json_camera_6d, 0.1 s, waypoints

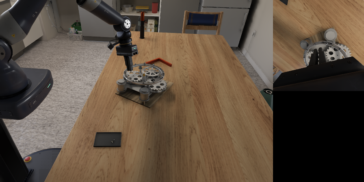R -35 -119 1062, 15 91 39, -74 -15 65, 6. Base. Camera 1439, 1 -82 -57
{"arm": {"position": [-0.035, -0.119, 1.062], "rotation": [-0.653, 0.388, -0.650, -0.741, -0.153, 0.654], "gripper": 0.006}, "base": [0.000, 0.000, 0.000]}

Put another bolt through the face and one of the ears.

{"arm": {"position": [-0.013, -0.159, 1.109], "rotation": [-0.685, 0.525, -0.505, -0.695, -0.263, 0.669], "gripper": 0.000}, "base": [0.000, 0.000, 0.001]}
